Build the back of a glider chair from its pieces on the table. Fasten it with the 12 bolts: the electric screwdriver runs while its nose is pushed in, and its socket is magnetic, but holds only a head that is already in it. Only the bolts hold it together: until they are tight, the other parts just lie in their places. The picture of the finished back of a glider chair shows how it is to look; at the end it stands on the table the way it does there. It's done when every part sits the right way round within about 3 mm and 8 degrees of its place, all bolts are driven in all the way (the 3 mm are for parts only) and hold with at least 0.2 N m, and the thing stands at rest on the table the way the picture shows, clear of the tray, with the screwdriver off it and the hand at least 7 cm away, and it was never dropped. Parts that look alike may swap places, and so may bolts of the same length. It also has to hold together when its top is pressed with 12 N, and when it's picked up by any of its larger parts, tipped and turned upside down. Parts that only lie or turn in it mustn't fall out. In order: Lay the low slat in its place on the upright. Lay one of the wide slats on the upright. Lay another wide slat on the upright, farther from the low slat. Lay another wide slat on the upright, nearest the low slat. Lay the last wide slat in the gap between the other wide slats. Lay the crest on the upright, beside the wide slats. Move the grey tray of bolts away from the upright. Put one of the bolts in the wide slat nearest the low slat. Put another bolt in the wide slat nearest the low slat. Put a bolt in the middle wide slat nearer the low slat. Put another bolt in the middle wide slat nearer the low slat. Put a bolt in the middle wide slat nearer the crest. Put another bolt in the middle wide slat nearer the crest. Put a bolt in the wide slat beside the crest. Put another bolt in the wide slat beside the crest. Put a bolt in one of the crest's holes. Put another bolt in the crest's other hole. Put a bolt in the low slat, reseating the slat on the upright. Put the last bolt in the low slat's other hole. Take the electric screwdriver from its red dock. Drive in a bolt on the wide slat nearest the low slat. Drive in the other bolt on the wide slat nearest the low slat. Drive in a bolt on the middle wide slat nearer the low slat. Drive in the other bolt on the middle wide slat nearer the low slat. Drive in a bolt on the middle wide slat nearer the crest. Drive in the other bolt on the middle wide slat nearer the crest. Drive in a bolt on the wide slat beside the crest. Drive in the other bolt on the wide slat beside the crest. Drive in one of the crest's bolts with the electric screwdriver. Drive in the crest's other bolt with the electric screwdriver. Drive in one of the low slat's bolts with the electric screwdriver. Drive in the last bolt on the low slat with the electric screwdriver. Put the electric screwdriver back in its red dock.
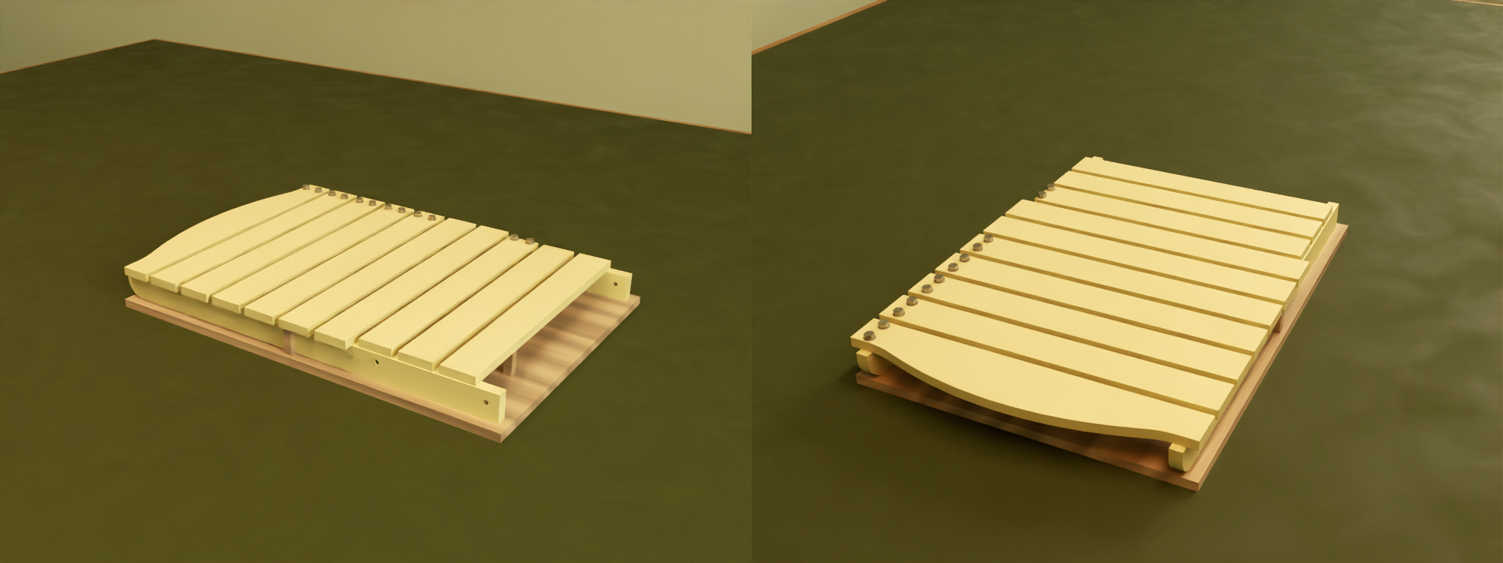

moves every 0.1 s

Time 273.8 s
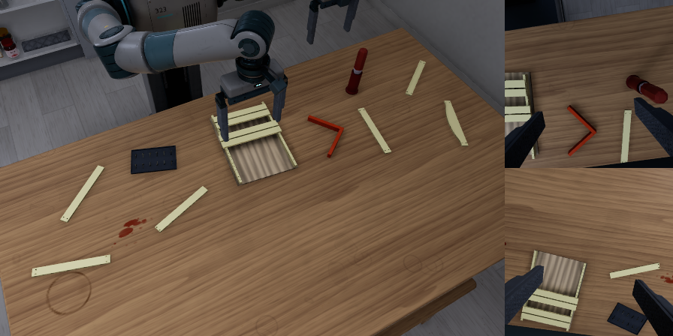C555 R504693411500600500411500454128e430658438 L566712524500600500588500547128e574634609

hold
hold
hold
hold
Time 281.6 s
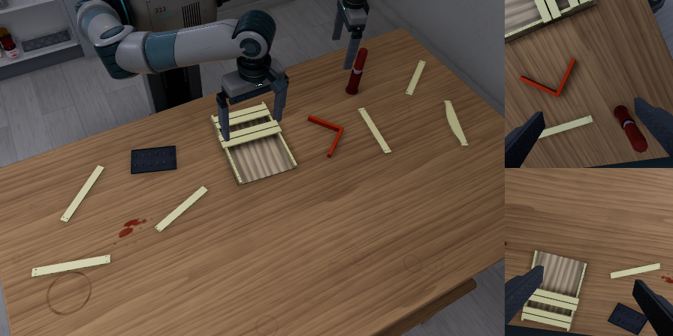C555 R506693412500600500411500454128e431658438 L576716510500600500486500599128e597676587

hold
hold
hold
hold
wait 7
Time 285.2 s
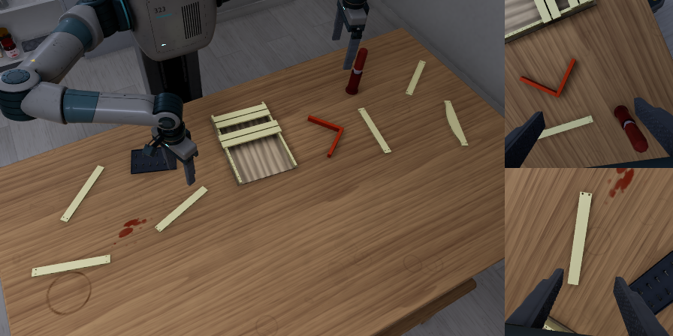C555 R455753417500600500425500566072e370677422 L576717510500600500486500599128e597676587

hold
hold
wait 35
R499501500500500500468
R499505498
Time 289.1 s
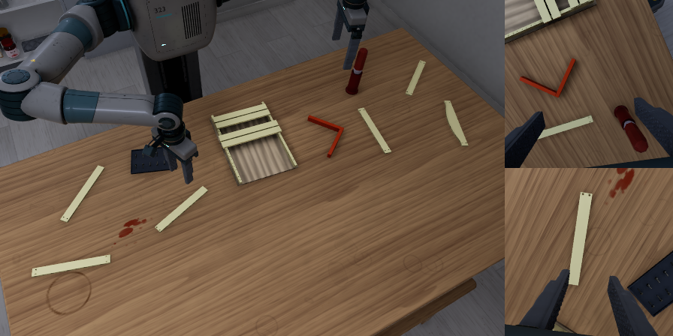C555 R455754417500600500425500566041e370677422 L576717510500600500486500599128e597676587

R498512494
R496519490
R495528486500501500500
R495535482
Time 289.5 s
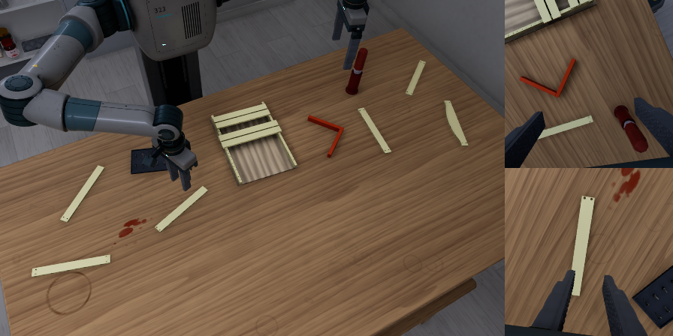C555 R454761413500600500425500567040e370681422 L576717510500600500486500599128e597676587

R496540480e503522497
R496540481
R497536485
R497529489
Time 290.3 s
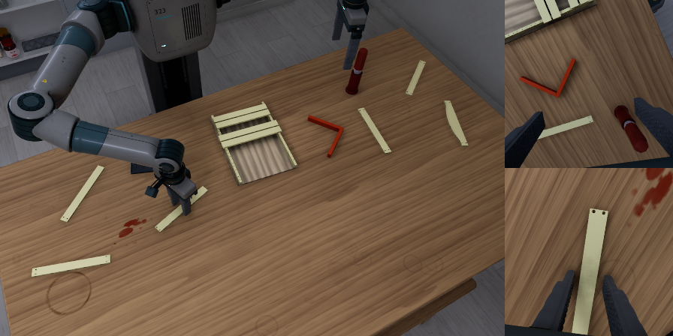C555 R453782405500600500426500567040e372693420 L576717510500600500486500599128e597677587

R499504500
hold
R499500501
hold
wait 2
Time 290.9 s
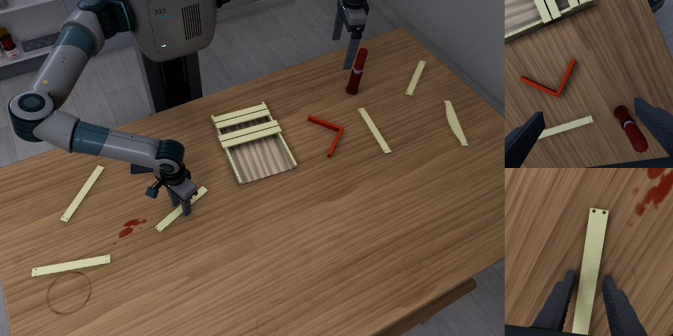C555 R453782405500600500426500567040e372693420 L576717510500600500486500599128e597677587

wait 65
R500500500
R500500500501501500496
hold
R499500500500500500496
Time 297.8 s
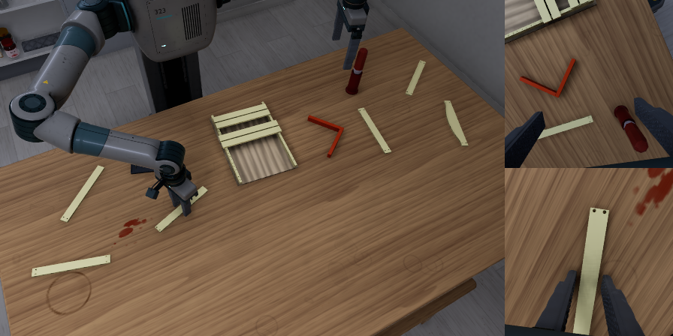C555 R453783405500600501426500567032e372694420 L576717510500600500486500599128e597677587

hold
R499499501500500500496
R499499501
R499499501500500499496
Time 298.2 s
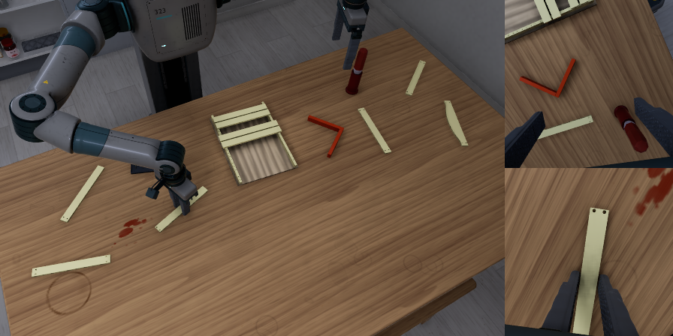C555 R453783405500600501426500567024e372694420 L576717510500600500486500599128e597677587

hold
R499499500500500500496
R499499500500500500500
R499499500500500500496
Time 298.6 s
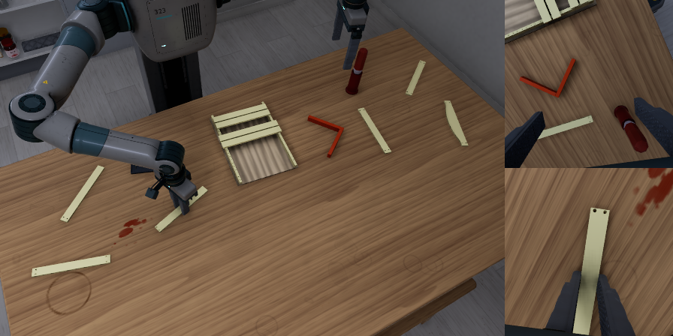C555 R453783405500600500426500567023e372694420 L576717510500600500486500599128e597677587

hold
R499497501 L498498499500499501496
R499494501 L496498497499496502500
R500489501 L494497492498492505496e500496496
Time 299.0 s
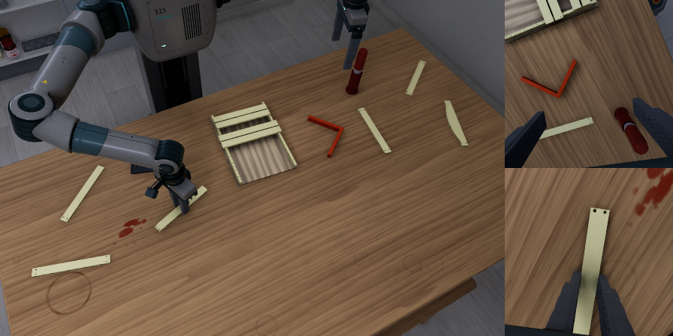C555 R453782405500600500426500567023e372693420 L575716509498600499483500599120e597677587

R500483500 L491497487497487508500
R500476500 L488496482497482511496
R500470500 L485496477496477514500
R503463502501499498500 L483495473496474517496
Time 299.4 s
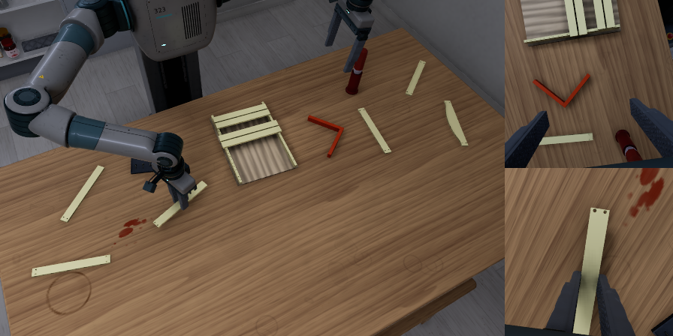C555 R454773405501600500426500567023e371689420 L571715502485599493461500592112e597676585

R506458504503497495500 L482494471497472519500
R511453506504495491500e490484504 L481493470498471521496
R515451508506494486500 L480493470500471522500e501503493
R521448511508492481500 L480493469501472523496
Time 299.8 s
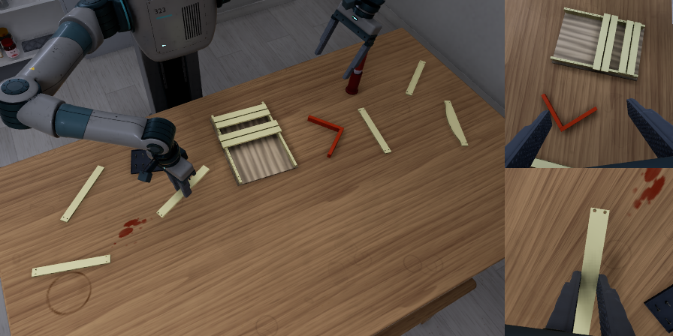C555 R458757407513599506422506563023e368684422 L565713491464592483432487572104e597678583

R526445514509490477500 L480493469502473523500
R529444515510488473500 L480494469504473524496
R531443515510488471500 L481492469506474525500
R531444515509488469500 L482492469507475526496
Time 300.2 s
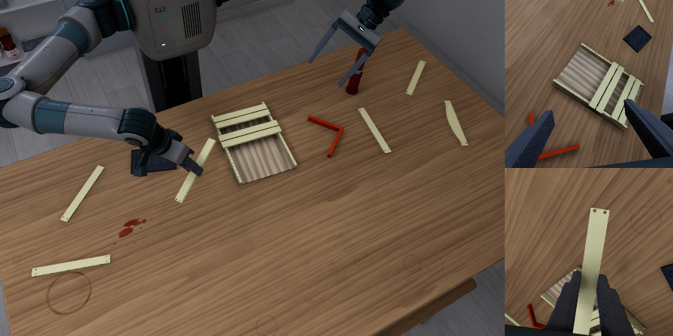C555 R469737412542588521419525553023e360684423 L558711479445579473420460546096e598679580

R532444516508488467500 L482492469508477526500
R532446516507489466500 L482492469509478527496
R533447517507490465500e494526500 L482491469510479527500e500507486
R532449516506491465500 L482491470512481528496
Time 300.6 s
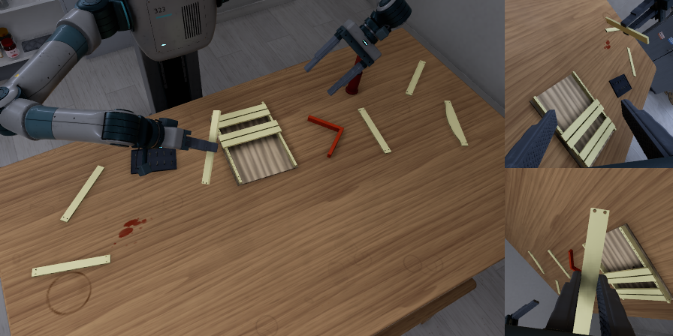C555 R481718418569563535429553545023e356692423 L551709468430562465430431518088e598683576

R531451516505492465500 L483490470513482529500
R530455516504493464500 L483490471514484529496
R530461517504495465500 L483490471514485529500
R529468517504496467500 L483490472515487530496
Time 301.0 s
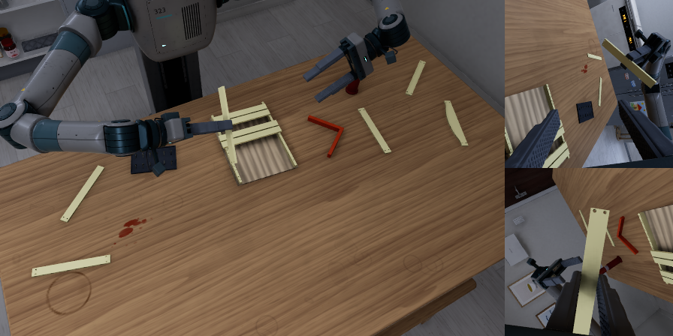C555 R492702423585528544453577543023e357705423 L546705457419541459458409492080e598686570

R529474517503497471500 L484490472516488530500
R527481516502498477500 L484490472516490530496
R523487513502499483500 L484490472516492530500e497515476
R517493510501500489500e517521501 L483490472515494529496
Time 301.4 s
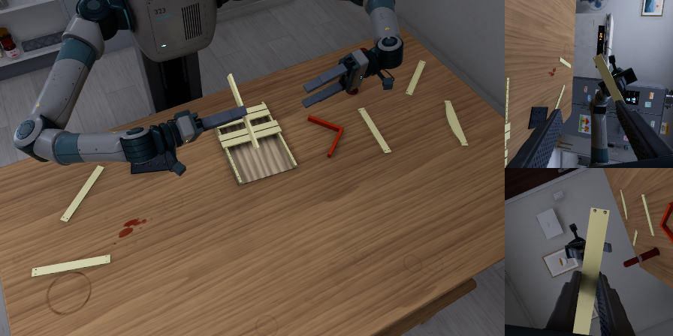C555 R501696428589503546474586544023e364719423 L540702447412518455496405469072e598692563

R512497508 L481491473514496526500
R507497506 L480492476511497521496
R503499504500500499500 L480495480508498515500
L482496485505499510500
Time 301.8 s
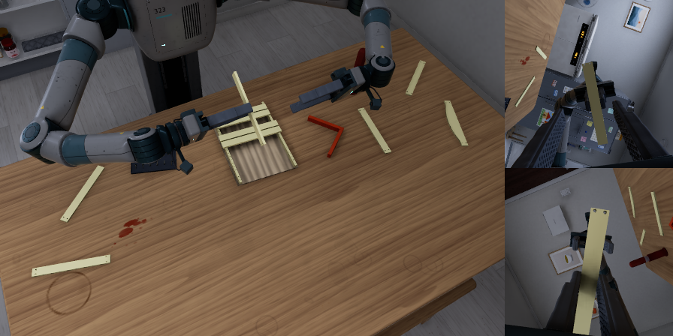C555 R504695430589500546477586544023e367722423 L534700438411502454520412457068e596696555

L485497490503499505500
R499499501 L489498494
hold
L497499500500500500503
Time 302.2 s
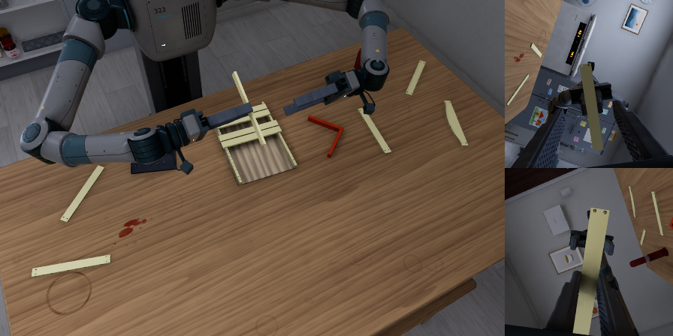C555 R504695430589500546477587545023e367722423 L530699435412500453523414455068e595697552

L499499501
L499499501500500500496
hold
hold
hold
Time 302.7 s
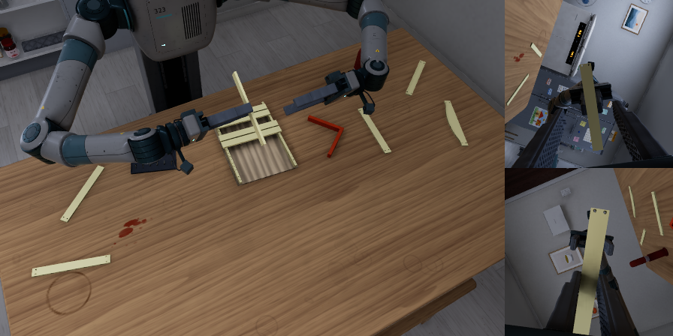C555 R504695430589500546477587545023e367722423 L530699435412500453523414455068e595697552

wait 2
L499499501500500500503
hold
L499499501500500500495
hold
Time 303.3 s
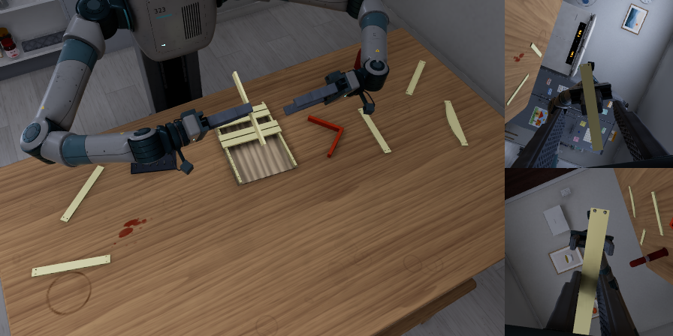C555 R504695430589500546477587545023e367722423 L530699436412500453523414455066e595697552

hold
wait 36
L498499499500500500472
L495500496
L491501491
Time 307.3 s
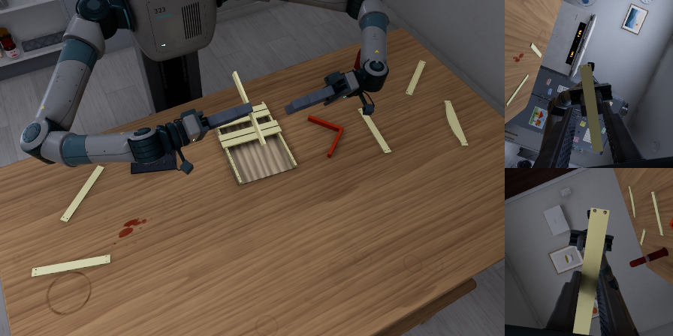C555 R504695430589500546477587545023e367722423 L529700435412500453523414455038e595697551

L486503485
L481504479
L477506473
L474507471
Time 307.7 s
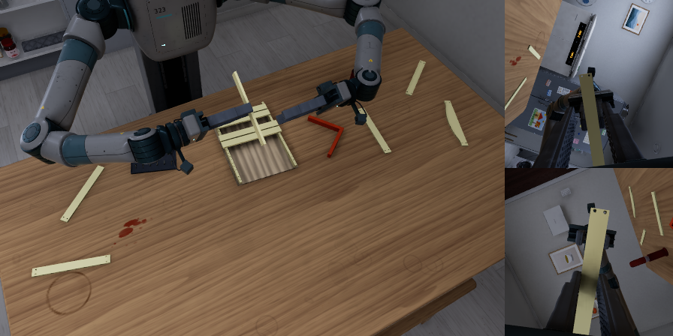C555 R504695430589500546477587545023e367722423 L523702426411500454523414455038e593698544

L474506473
L475505477500500499500
L478503482
L481502487
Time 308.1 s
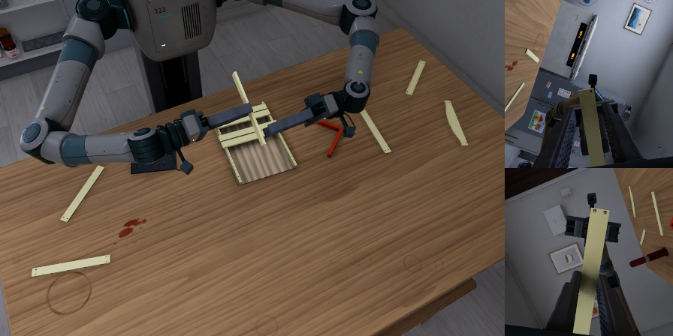C555 R504695430589500546477586545023e367722423 L514704418411501454522414455038e588699534

L486501491
L490499494
L494498497
L496498499
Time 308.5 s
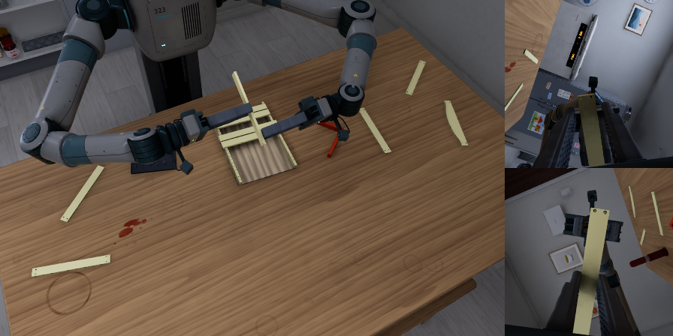C555 R504695430589500546477587545023e367722423 L511704415411501454522414455038e587700531

hold
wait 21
L499500502
hold
hold
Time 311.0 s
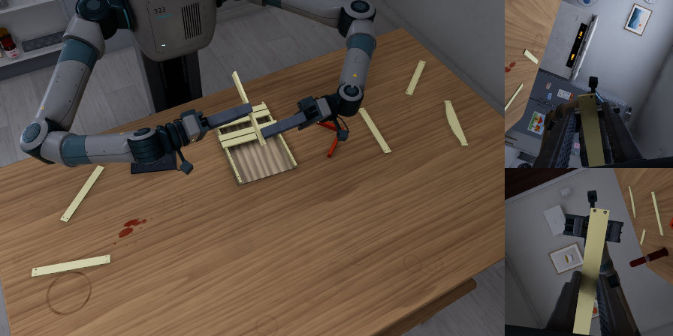C555 R504695430589500546477587545023e367722423 L511704416411501454522414455038e587700531

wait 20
L499499501499500500496
hold
hold
L500499501500500500496
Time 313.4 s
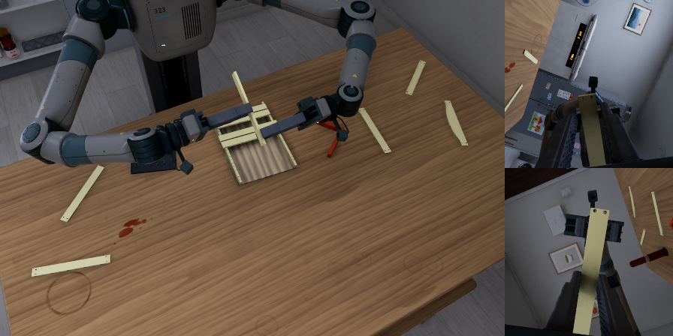C555 R504695430589500546477586545023e367722423 L511704416411501454522413456034e587700531

hold
L500499501500500500496
hold
L499498501500500500496
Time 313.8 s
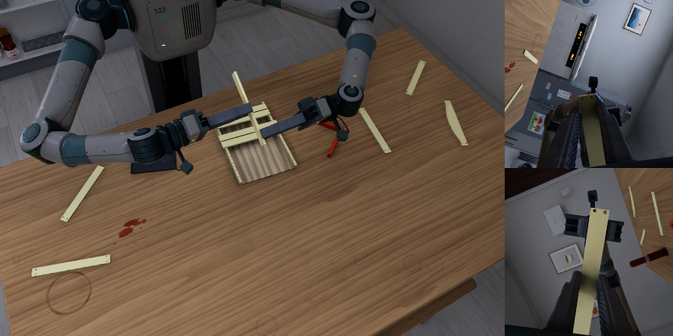C555 R504695430589500546477587545023e367722423 L511704416411501454522413456026e587700531

hold
L499499502500500500496
hold
hold
hold
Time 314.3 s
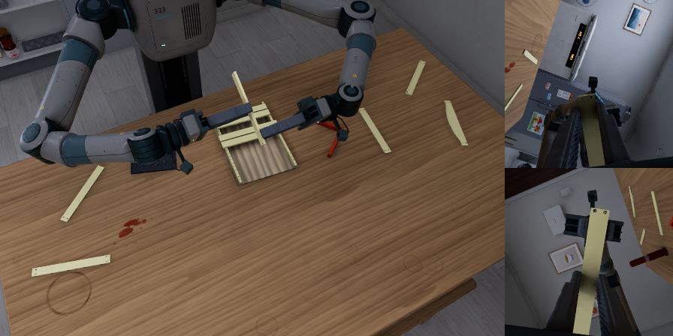C555 R504695430589500546477586545023e367722423 L511704416411501453523413455023e587700531

L499499501
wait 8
R500499501500500500529
hold
hold
